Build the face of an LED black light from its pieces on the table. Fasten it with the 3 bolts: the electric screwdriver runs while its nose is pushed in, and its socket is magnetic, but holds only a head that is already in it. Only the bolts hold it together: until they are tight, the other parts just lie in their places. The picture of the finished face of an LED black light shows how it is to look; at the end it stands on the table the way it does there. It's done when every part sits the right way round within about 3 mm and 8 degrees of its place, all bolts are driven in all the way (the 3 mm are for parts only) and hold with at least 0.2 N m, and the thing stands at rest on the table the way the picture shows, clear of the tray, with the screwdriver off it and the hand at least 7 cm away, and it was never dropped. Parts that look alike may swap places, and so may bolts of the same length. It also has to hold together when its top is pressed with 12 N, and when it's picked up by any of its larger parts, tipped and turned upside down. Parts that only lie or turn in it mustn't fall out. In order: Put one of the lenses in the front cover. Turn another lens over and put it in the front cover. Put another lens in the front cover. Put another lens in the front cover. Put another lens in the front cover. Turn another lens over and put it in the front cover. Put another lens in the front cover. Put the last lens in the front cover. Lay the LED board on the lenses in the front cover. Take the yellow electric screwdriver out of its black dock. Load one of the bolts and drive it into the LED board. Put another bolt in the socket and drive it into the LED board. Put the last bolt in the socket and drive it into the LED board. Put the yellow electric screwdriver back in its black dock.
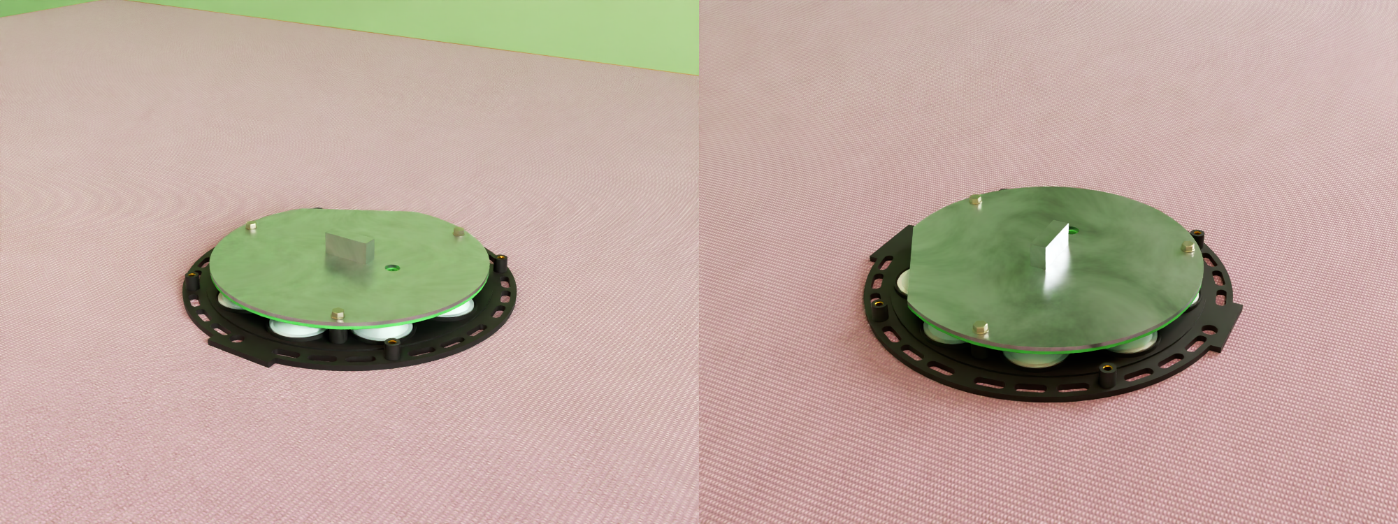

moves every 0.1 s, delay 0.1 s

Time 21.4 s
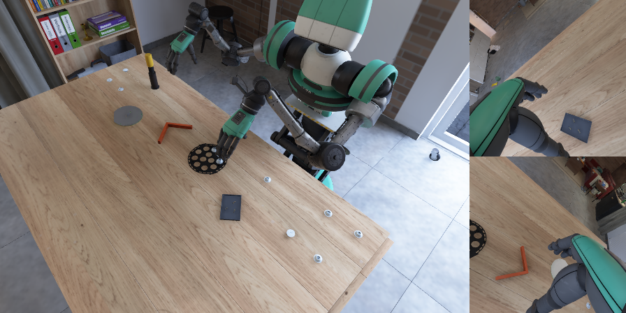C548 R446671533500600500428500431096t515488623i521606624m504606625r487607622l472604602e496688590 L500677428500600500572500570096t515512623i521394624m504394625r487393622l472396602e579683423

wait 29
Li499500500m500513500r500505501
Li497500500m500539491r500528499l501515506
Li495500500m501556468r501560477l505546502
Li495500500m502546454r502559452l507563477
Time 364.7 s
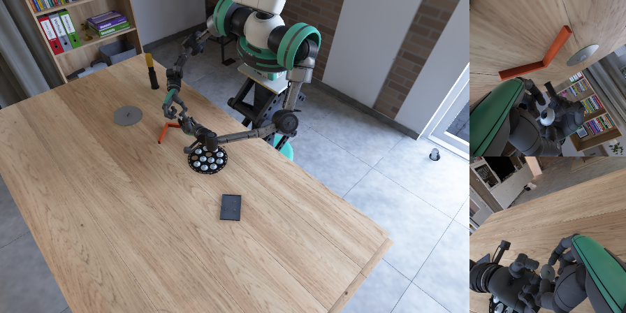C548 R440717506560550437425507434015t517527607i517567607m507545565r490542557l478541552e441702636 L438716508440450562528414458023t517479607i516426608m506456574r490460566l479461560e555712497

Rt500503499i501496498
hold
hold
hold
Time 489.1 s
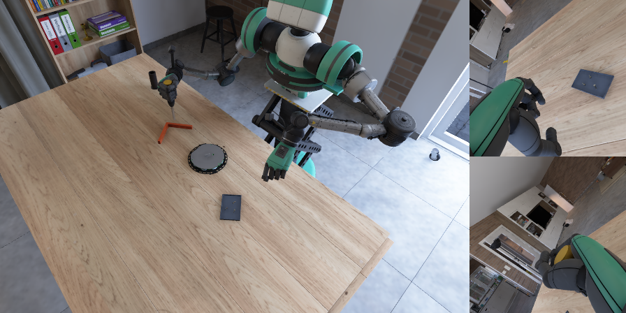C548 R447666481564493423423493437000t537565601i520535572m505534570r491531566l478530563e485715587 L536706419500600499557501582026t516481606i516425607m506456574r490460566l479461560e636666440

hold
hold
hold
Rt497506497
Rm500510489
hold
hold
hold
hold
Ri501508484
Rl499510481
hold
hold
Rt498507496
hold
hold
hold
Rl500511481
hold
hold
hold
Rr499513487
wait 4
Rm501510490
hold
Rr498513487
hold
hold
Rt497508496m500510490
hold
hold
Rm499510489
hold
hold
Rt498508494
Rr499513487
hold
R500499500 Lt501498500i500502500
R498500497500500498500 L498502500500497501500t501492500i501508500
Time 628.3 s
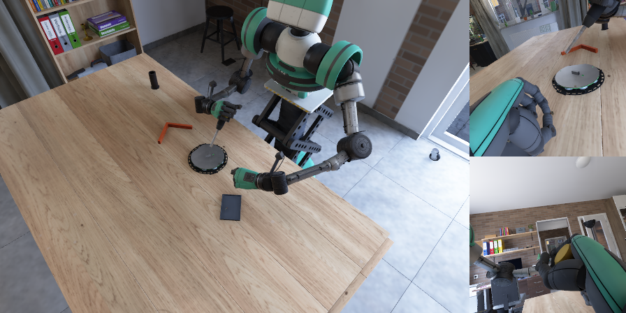C548 R510695488595519475498425434000t535564603i520537568m505536568r491532562l478531560e506724583 L508732433483588544594527481000t518459605i520446607m507455563r490457556l478458551e612695444

R523524500492489512500e489497494 L500500500
R520525499491489513500e486496494
R519526499491490513500
R517527498491490513500
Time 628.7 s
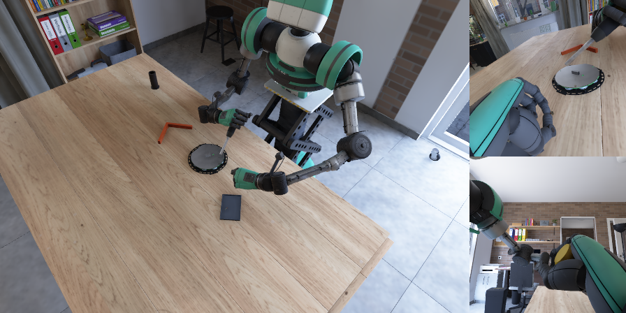C548 R520707488594533487521419446000t535564603i520538568m505536568r491532562l478531560e503723580 L508732433483588545594527481000t518459605i520446607m507455563r490457556l478458551e611695444

R517526497491489512500
R515525496491489512500e485493486
R513526495491490513500
R510526494491490513500e485492484
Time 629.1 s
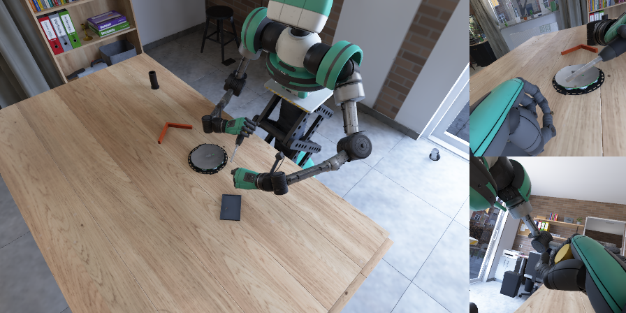C548 R527720487588547497542418462000t535564603i520538568m505536568r491532562l478531560e500722574 L508732433483588545594527481000t518459605i520446607m507455563r490457556l478458551e611695444

R510525493491490512500m500508492e483490483
R508523493492491511500
R506519494493493510500r499512493e489491485
R504513495495495508500
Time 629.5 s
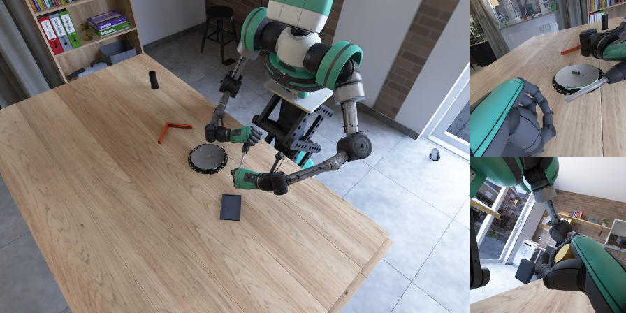C548 R530731485580560502559422480000t535564603i520538568m505536567r491532562l478531560e494718567 L508732433483588545594527481000t518459605i520446607m507455563r490457556l478458551e611695444

R502508497497496505500e491494493
R501503499498498503500
hold
hold
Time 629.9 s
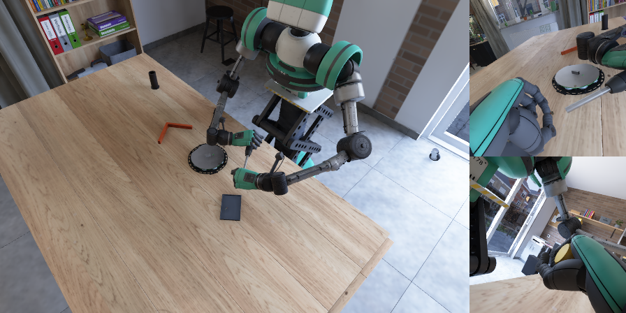C548 R531735484576565503565425486000t535564603i520538568m505536567r491532563l478531560e491715563 L508732433483588545594527481000t518459605i520446607m507455563r490457556l478458551e611695444

R501499500
hold
R500499500499500500500i501507489r498512493
hold
R500499500499500501500 Lt502495498
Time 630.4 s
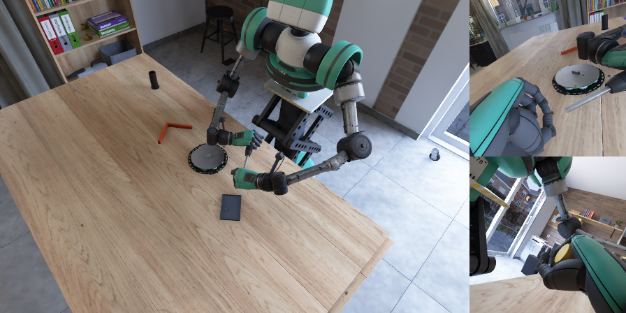C548 R531735483576565503564425486000t535564603i520538568m505536567r491532563l478531560e491715563 L508732433483588545594527481000t518459605i520446607m507455563r490457556l478458551e611695444

hold
hold
hold
Ri500507489
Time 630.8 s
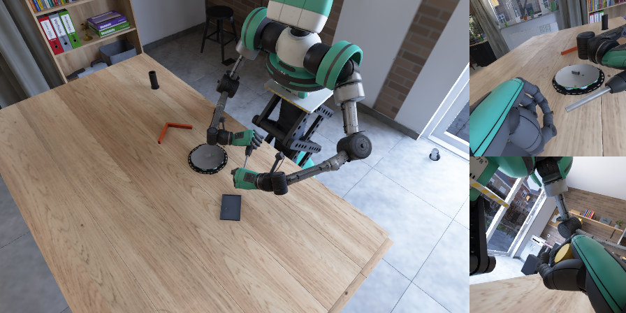C548 R531735483576565503565425486000t535564603i520538568m506536568r491532563l478531560e491715563 L508732433483588545594527481000t519459606i520446607m507455563r490457556l478458551e611695444

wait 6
Rl501510489
Rm500508493
hold
hold
hold
Ri501506489
hold
hold
L500500500500500499500
L501500501500500497500
L501500501500500494500
Rr498512492 L501499501500500490500
L501499502501501487500
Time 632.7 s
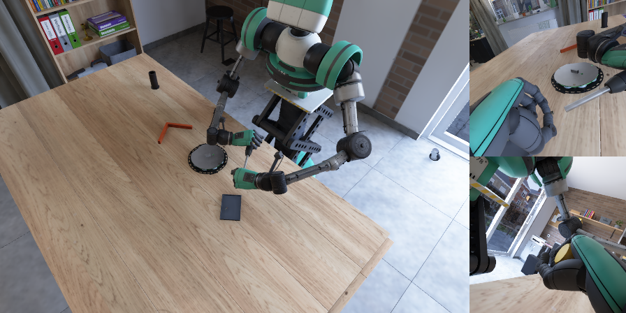C548 R531735483576565503565425486000t535564603i520538568m506536568r491532563l478531560e491715563 L509732433489589545596521482000t519459606i520446607m507455563r490457556l478458551e610694443

L501499503501501485500
L500500503500501484500
L500500503500501484500
L501499503501502483500
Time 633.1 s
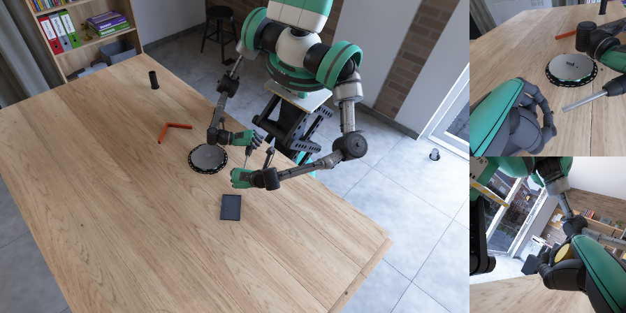C548 R531735483576565503565425486000t535564603i520538568m506536568r491532562l478531560e491715563 L510732434507588546598502481000t519459606i520446607m507455563r490457556l478458551e605691441

L501500503501502483500
Rm500508492 L501500503501501483500
L501501503501501483500
Ri500506489 L500500503501501484500
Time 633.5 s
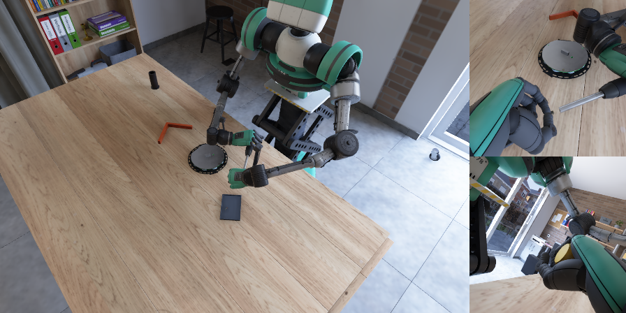C548 R531735483576565503565425486000t535564603i520538568m506536568r491532562l478531560e491715563 L511732436530583548595478479000t519459606i520446607m507455563r490457556l478458551e595688440

L501500503500501486500t500496497
L501500502500501487500
L501500501500501490500
L500500501500501494500
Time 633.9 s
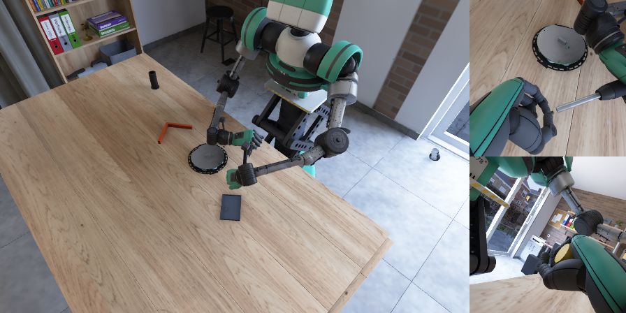C548 R531735483576565503565425486000t535564603i520538568m506536567r491532562l478531560e491715563 L512732437548573549588458477000t519459605i520446607m507455563r490457556l478458551e586685440

hold
hold
hold
hold
hold
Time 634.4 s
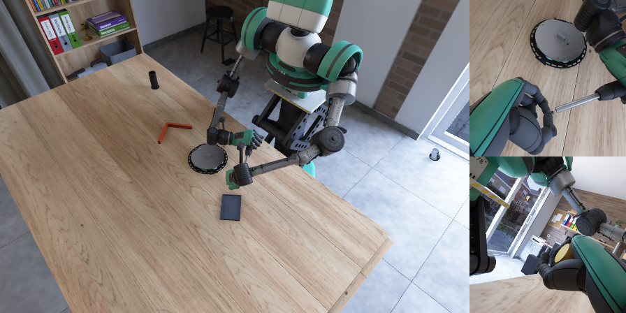C548 R531735483576565503565425486000t535564603i520538568m505536568r491532563l478531560e491715563 L512732437552570548585453476000t519459605i520446607m507455563r490457556l478458551e583684440

hold
hold
Rr499512493
hold
hold
Rr498512493
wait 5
Rm499508493
Rl501510488
hold
hold
L500500502
L499500504500501500500
L499500504
L500500503
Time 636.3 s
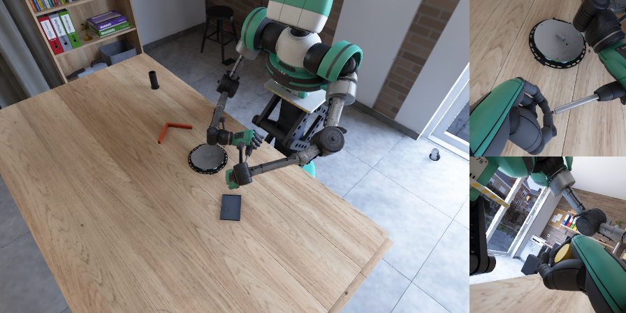C548 R531735483576565503565425486000t535564603i520538568m505536568r491532563l478531560e491715563 L512732438553570548585453475000t519459605i520446607m507455563r490457556l478458551e583685440

Rm500508493
hold
L501500501
hold
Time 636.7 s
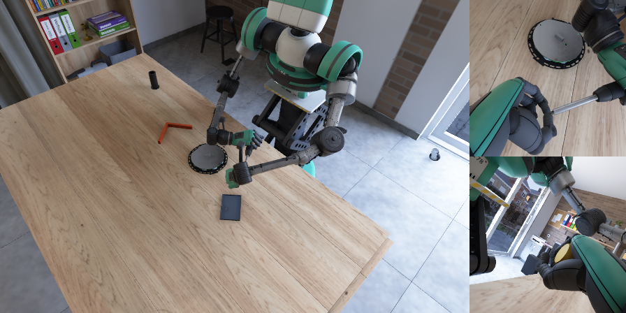C548 R531735483576565503565425486000t535564603i520538568m505536568r491532563l478531560e491715563 L512733438553570548585453475000t519459605i520446607m507455563r490457556l478458551e583685440

L501500501
Rm500508492 L501500501
Ri501506488 L501500501495503501500
L500499501490506503500
